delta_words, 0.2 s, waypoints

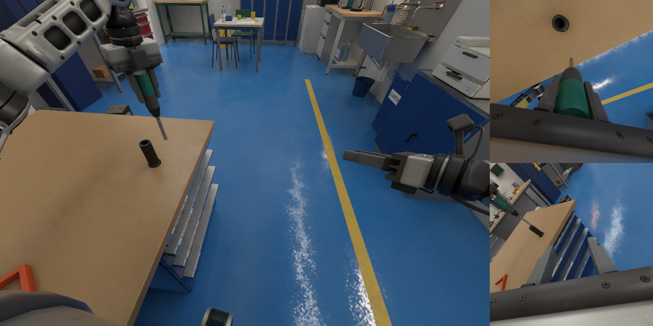R 243 274 296, -62 34 71, 78 40 49, 50. L -259 221 479, 0 100 0, 72 0 69, 34. Base. Head 14 45. Camera 503, 0 71 71, 100 0 0

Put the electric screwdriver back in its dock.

R left 17 up 1 away 8 ccw 2 L left 24 up 2 near 12 ccw 3 close 34 B511500485
